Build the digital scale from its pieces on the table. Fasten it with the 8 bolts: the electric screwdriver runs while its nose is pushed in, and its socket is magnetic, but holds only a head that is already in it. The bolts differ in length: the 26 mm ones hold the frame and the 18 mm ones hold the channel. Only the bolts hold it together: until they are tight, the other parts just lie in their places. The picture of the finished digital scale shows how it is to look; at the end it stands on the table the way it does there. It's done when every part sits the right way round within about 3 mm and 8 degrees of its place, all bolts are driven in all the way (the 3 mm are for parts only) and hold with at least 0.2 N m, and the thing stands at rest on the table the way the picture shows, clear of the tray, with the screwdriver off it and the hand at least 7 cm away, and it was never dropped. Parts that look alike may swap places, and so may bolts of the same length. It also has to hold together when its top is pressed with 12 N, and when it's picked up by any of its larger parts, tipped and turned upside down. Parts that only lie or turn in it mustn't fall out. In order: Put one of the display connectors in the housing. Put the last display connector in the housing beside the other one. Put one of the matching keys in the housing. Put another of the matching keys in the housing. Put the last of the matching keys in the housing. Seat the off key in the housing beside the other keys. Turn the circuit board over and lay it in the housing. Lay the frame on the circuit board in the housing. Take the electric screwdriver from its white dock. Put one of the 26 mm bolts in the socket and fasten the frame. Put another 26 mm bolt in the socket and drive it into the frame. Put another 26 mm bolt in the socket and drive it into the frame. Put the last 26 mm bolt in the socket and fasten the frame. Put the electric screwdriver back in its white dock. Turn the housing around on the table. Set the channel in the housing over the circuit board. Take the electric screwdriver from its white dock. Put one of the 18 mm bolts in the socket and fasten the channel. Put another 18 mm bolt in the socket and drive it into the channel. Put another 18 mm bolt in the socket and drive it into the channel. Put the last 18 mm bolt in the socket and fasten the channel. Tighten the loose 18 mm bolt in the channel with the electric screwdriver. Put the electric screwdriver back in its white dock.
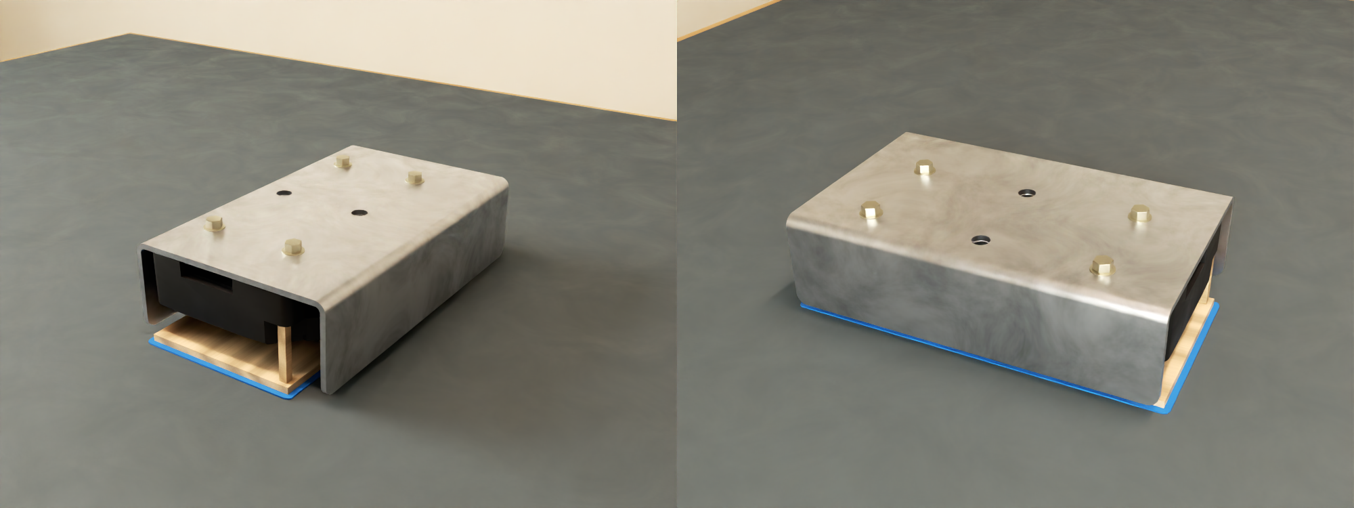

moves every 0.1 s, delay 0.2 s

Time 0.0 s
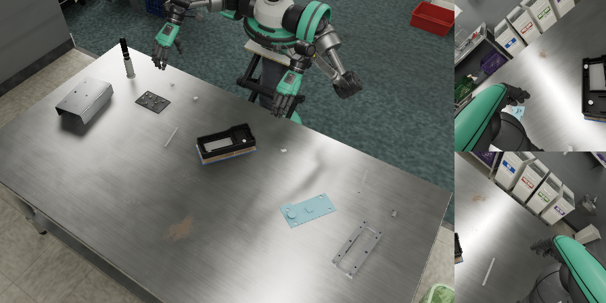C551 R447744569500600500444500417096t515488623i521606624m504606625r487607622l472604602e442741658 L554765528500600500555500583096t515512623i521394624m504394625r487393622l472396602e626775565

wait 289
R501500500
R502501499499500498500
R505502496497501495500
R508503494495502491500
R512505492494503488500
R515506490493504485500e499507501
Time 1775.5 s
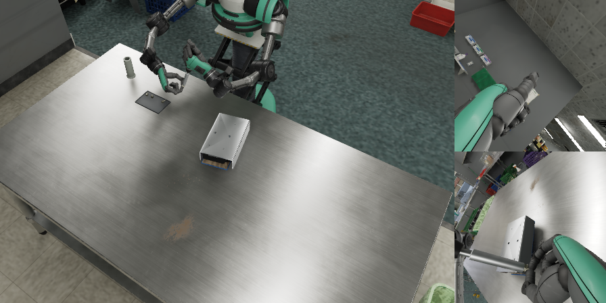C551 R455794586597522488480539410000t519541605i519555607m506545563r490543556l478542551e413789698 L468738589482461590585539534000t566405580i522454579m505457577r489460574l472458573e543798617

R500497502497499500500
R501497502495499500500
R501496500494498501500 Li500501496
R501495499494498501500
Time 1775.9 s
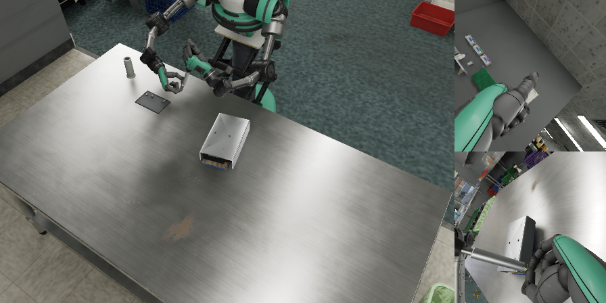C551 R455794586597521488481537409000t519541605i519555607m506545563r490543556l478542551e413790699 L468737589482461590586539534000t567405579i522454579m505457577r489460574l472458573e543798617

R502494498493498501500
R503494498493498500500
R503494498493498500500t501512493
R502495499493498501500t500510494i503486490
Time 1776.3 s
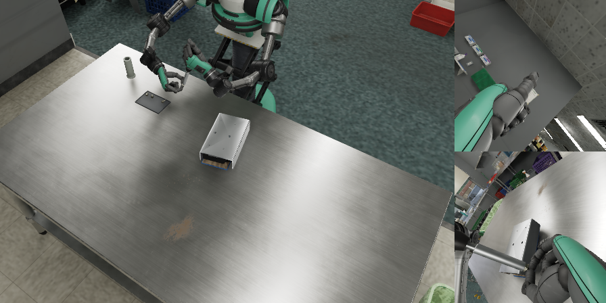C551 R456793586597521489483528405000t518541605i519555607m506545563r490543556l478542551e415791699 L468737589482461590585539534000t567405579i522454579m505457577r489460574l472458573e543798617

R501495499492497501500t500507496i502489492m500500501
R501495498491497501500t500504498i502491494m500500502r500500501l500500501
R501496498490497501500t500502499i501493495m500500503r500499502l501499502
R501498499491497501500t501504498r500499503l501499503
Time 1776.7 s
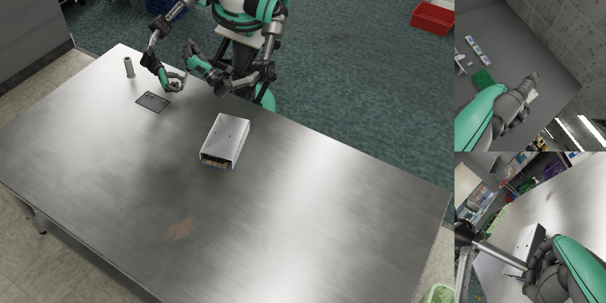C551 R456792585597520490486518402000t517541605i521555607m506545563r490543556l478542551e417793697 L468737589482461590586539534000t567405579i522454579m505457577r489460574l472458573e543798617

R501498499t501505498i501492494m500499502
hold
R501498500502501500500t501507497i501491494 Lm500500496
R501498500504501500500i501491493
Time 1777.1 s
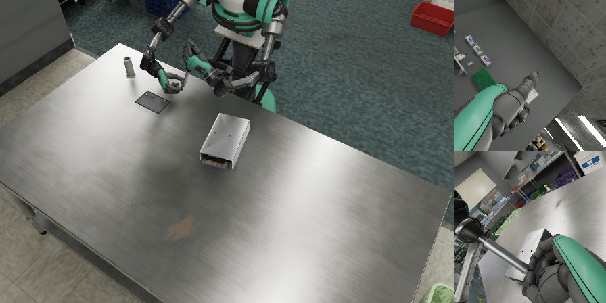C551 R456792584597520491489508401000t517540606i520555607m506544566r490542559l479540554e419795696 L468737589482461590585539534000t567405579i522454579m505457577r489461574l472458573e543798617

Rt502508496i502490493
Rm500501499r500500499l500500499
Rt503509495i503489492
Rt503510495
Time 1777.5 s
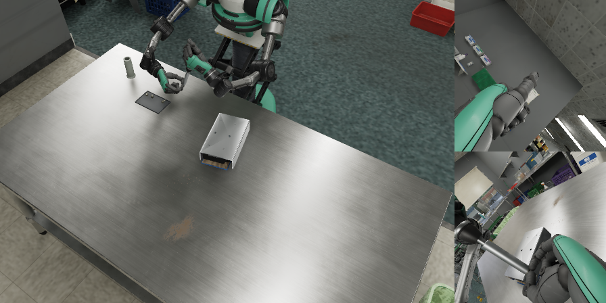C551 R456792584597520491488512401000t517540606i519555607m507544566r490542559l479541553e418794696 L468737589482462590585539534000t567405579i522454579m505457577r489461574l472458573e543798617

Rt503511494i503487491m500500499
Rt502512494r500501499l500501499
Ri503486490m500500499
Rt502513493
Ri503485489m500500499r499500499
Rt502514492
Rt503514492i503484488m500500499l500500499
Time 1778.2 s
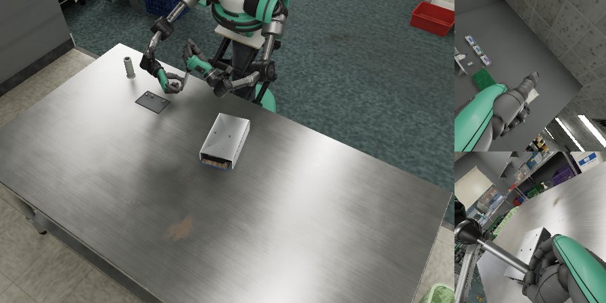C551 R456792584597520491488512401000t517540606i519555607m507545564r490543557l478541552e418794696 L468737589482462591585539534000t567405579i522454579m505457577r489461574l472458573e543798617

Rr500501499
hold
Rm500501499
hold
hold
hold
hold
hold
Rr500500499
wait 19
Ri503485489
R500500501t501507496i501492495
R499501501t500499500i501500500
R494500502i500501500
R487498503t500498500i500502500
